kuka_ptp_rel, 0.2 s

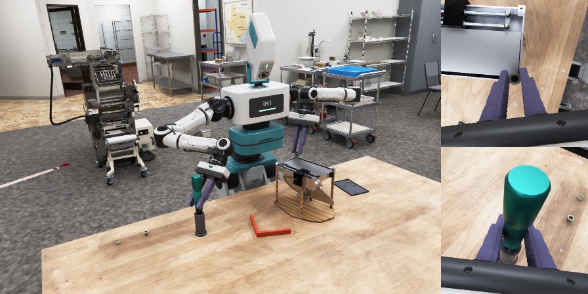R joints 50 74 -57 115 -151 99 99, 469 -542 137, 33 -70 -63, -90 -43 0, 30. L joints 96 28 -80 114 -88 79 21, 402 -16 216, 15 -34 -93, -92 -40 0, 19. Torso joints 305. Base. Camera 1533 -942 768, -85 41 -34, 45 89 -5

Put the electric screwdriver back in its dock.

R: PTP_REL {A1 -1.00, A2 0.03, A3 -0.50, A4 -0.20, A5 -0.67, A6 -0.91, A7 0.92}
R: GRIP(0.0)
L: PTP_REL {A1 -0.04, A2 0.03, A3 -0.01, A4 0.01, A5 -0.06, A6 -0.04, A7 -0.03}
L: GRIP(29.3)
